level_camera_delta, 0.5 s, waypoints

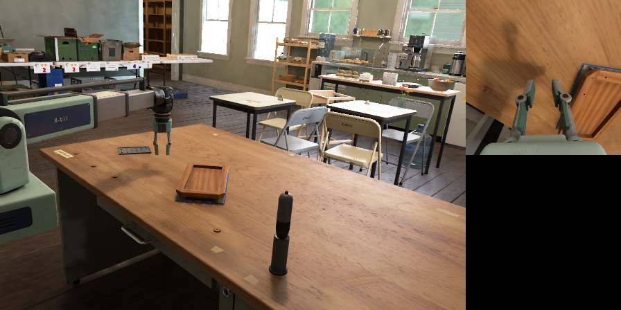R -258 486 1509, 1 100 0, 99 -1 16, 32. Base. Camera 578, 2 31 95, 100 -6 0

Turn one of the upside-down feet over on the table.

R309519573500483500500
